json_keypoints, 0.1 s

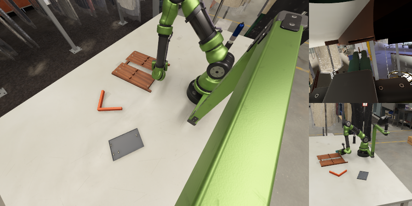R 340 -56 49, 49 -81 -33, 86 51 0, 6. Camera 19 448 528, 28 -38 -88, -80 -59 0
{"arm": {"points": [281.7, 41.1, 89.2, 328.9, -62.5, 49.1, 351.2, -49.1, 49.2]}}

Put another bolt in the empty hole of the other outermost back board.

{"arm": {"points": [278.8, 40.1, 88.3, 328.5, -61.9, 48.1, 345.6, -51.7, 48.2]}}
